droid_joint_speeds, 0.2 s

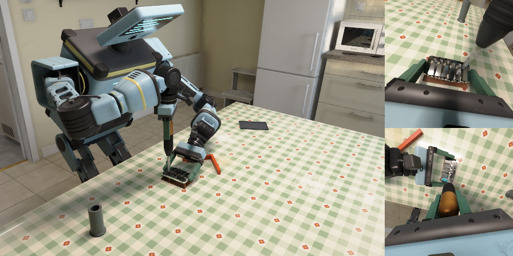R joints 119 29 -75 108 -88 104 49, 465 -99 951, 1 1 -100, 50 -87 0, 34. L joints 81 23 -69 94 -93 42 -39, 498 -82 792, 5 -86 -50, -100 -5 -1, 104. Torso joints 355. Base. Camera 1109 -866 1429, -52 74 -41, 81 59 3

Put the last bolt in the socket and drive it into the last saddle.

[0.00, 0.02, -0.01, 0.09, -0.06, -0.02, 0.06, 1.00, 0.00, 0.00, 0.00, 0.00, 0.00, 0.00, 0.00, 0.10, 0.000, 0.000, 0.000, 0.00]
